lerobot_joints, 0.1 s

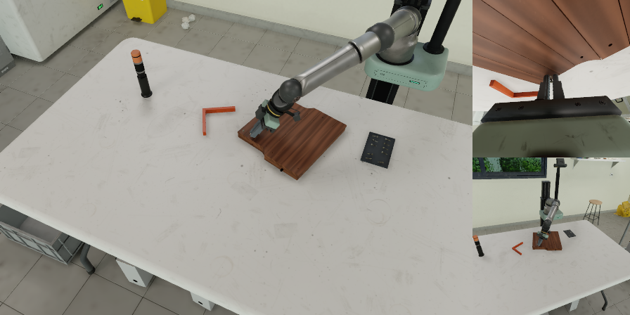R joints 6 67 -42 52 24 43 30, 743 -378 809, 27 -48 -84, 87 49 0, 6. Torso joints 402. Base. Camera 1635 2 1849, -56 -29 -77, -42 91 -3
{"j1.pos": 6.3, "j2.pos": 67.1, "j3.pos": -42.5, "j4.pos": 51.7, "j5.pos": 24.2, "j6.pos": 42.8, "j7.pos": 29.7, "grip.pos": 5, "t1.pos": 401.9, "forward.pos": 0.0, "left.pos": 0.0, "turn_left.pos": 0.0}

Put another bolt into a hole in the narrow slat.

{"j1.pos": 6.3, "j2.pos": 67.2, "j3.pos": -42.4, "j4.pos": 51.7, "j5.pos": 24.2, "j6.pos": 42.6, "j7.pos": 29.8, "grip.pos": 0, "t1.pos": 401.9, "forward.pos": 0.0, "left.pos": 0.0, "turn_left.pos": 0.0}
